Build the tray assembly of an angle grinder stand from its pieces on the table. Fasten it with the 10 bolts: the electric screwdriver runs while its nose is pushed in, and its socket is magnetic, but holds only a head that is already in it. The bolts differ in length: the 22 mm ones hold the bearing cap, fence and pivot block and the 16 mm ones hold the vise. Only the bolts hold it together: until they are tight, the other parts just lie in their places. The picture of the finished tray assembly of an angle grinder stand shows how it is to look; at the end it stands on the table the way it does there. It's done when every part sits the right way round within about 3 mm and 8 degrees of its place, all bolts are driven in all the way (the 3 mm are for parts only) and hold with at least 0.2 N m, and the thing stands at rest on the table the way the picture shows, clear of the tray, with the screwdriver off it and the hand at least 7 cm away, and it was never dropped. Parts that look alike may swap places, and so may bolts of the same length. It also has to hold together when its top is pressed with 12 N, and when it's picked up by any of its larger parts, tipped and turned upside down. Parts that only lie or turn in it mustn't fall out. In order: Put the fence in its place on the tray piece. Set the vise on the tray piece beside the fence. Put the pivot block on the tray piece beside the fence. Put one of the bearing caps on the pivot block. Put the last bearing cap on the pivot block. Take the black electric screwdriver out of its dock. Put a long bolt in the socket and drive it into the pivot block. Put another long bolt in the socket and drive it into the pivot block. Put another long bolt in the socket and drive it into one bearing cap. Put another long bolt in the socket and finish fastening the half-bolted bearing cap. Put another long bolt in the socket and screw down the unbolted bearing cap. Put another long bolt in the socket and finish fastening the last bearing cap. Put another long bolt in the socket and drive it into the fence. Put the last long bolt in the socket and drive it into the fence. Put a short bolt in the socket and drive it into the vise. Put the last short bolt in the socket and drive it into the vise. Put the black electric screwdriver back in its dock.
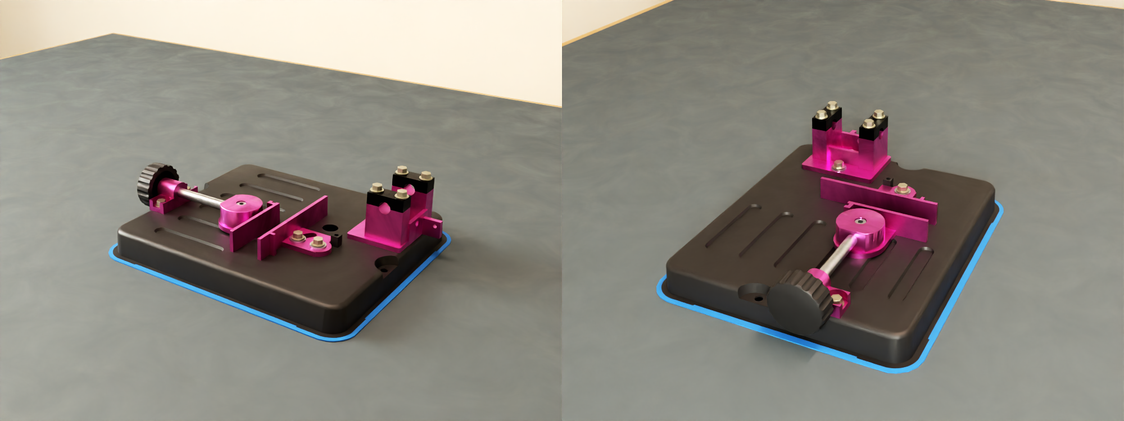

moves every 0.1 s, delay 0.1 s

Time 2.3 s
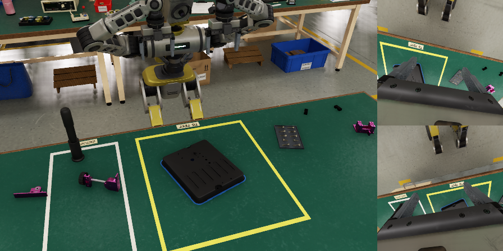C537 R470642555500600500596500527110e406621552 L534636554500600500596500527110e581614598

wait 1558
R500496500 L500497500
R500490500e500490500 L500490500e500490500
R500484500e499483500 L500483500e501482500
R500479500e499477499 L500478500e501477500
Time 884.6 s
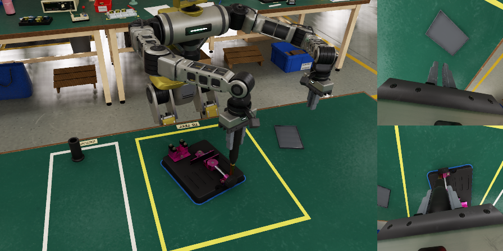C537 R536668446500600500419500441035e476613485 L619676511500600500464500593012e624633582

R500506500
hold
hold
hold
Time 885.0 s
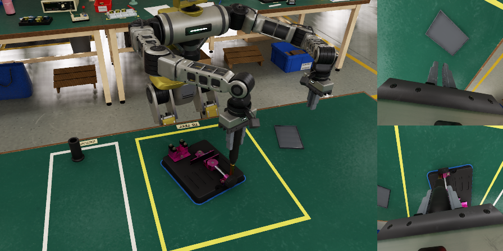C537 R537668446500600500419500441035e476613485 L619676511500600500464500593012e624633582

hold
hold
R500506500
hold
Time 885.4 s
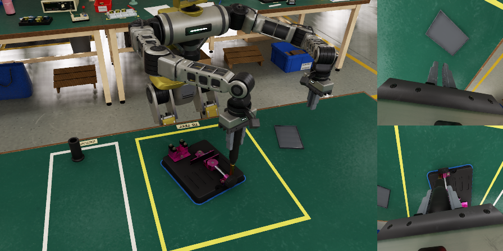C537 R537668446500600500419500441035e476613485 L619676511500600500464500593012e624633582

hold
hold
R500506500
hold
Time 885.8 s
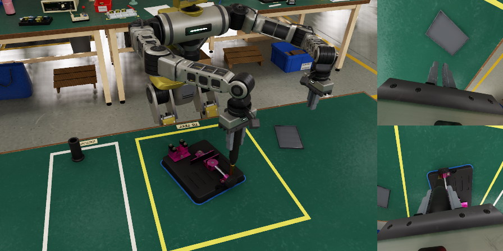C537 R537668446500600500419500441035e476613485 L619676511500600500464500593012e624633582

hold
R500506500
hold
hold
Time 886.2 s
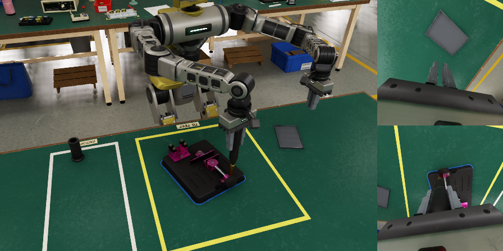C537 R537668446500600500419500441035e476613485 L619676511500600500464500593012e624633582

R500506501
hold
hold
hold
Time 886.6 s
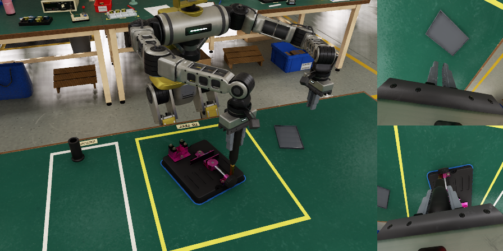C537 R537669446500600499419499441035e476613485 L619676511500600500464500593012e624633582

hold
hold
hold
R499506500
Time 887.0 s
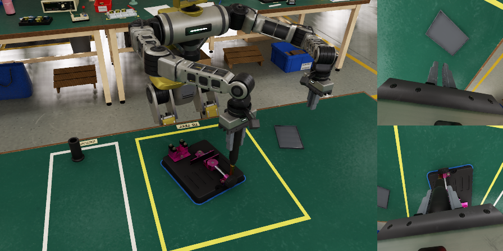C537 R537669446500600500419499441035e476614485 L619676511500600500464500593012e624633582

hold
hold
R500505500
hold
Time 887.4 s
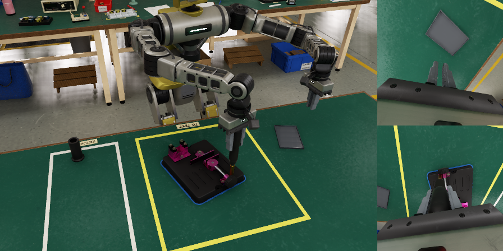C537 R536669446500600500420500440035e476614485 L619676511500600500464500593012e624633582

hold
R500506500
hold
hold
R500505500
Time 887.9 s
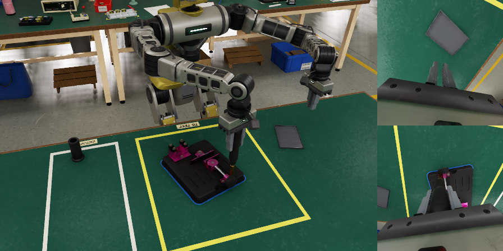C537 R536669446500600500419500441035e476614485 L619676511500600500464500593012e624633582

hold
hold
hold
hold
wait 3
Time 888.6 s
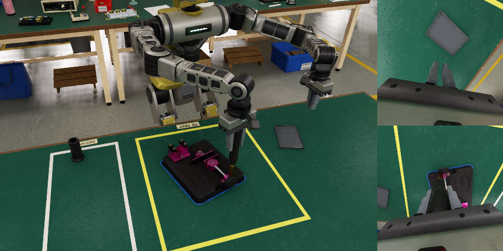C537 R536669446500600500419500441035e476614485 L619676511500600500464500593012e624633582

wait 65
R500505500
R500503500
R500501500
R500498500
R500493500
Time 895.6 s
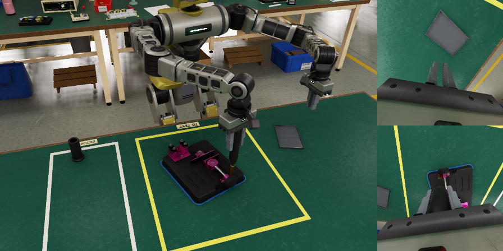C537 R537668446500600500419500441035e476613485 L619676511500600500464500593012e624633582

R500485500
R500474500
R500469500
R500469500
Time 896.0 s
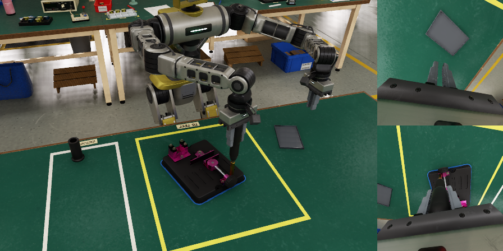C537 R536661445500600500419500441035e477609485 L619676511500600500464500593012e624633582

R500472501
R500478501
R500488501
hold
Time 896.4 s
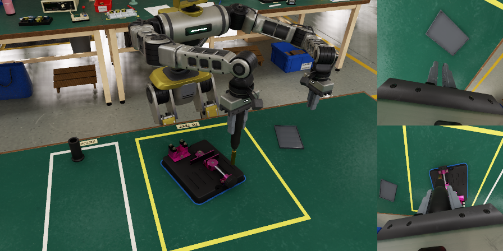C537 R537651446500600500419500441035e478605486 L619676511500600500464500593012e624633582

hold
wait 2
B500500499
R497499499 L498500498500501500500 B500500491
R488499497500502500500 L494500490500503500500 B500500476
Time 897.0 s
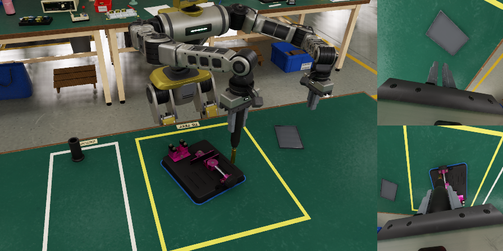C537 R535650445499600500418500442035e477605487 L619676510500600500465500594012e623633581

R475499494500505500500 L486500480500505500500 B500500459
R466499493500507500500 L479499475500506500500 B500500445
R467499495500506500500 L479499476500506499500 B500500437
R474499499500505500500 L483499482500505499500 B500500434
